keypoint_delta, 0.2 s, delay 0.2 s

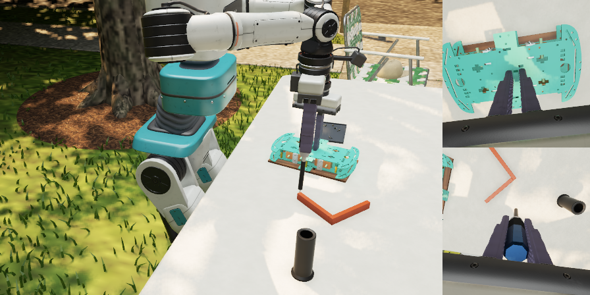R 185 436 835, -1 100 0, -28 0 -96, 28. L 268 598 1135, 0 100 0, -86 0 51, 13. Base. Camera 658, -1 47 88, 100 1 0

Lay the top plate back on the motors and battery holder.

R500499500497501491503501510 L499498500503500497495500502 B500500500
